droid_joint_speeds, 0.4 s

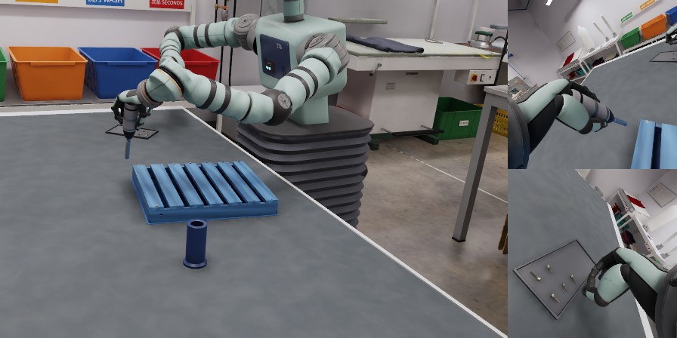R joints 63 66 -68 125 71 -111 143, 481 -242 46, 0 0 -100, 86 -51 0, 0, tips 15 32 87, 17 41 88, 6 37 59. L joints 65 41 -4 54 116 -100 -9, 663 260 184, -3 -39 -92, -65 71 -28, 26, tips 13 -18 104, 21 -56 105, 5 -57 105. Torso joints 185. Base. Camera 1028 1535 567, -46 -82 -35, -88 46 9

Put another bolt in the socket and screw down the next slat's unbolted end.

[-0.05, -0.08, -0.03, -0.10, -0.12, 0.06, -0.03, 1.00, -0.002, -0.014, 0.015, -0.005, 0.030, 0.018, 0.000, -0.002, 0.009, 0.00, 0.00, 0.00, 0.00, 0.00, 0.00, 0.00, 0.86, 0.000, 0.000, 0.000, 0.000, 0.000, 0.000, 0.000, 0.000, 0.000, 0.000, 0.000, 0.000, 0.000]
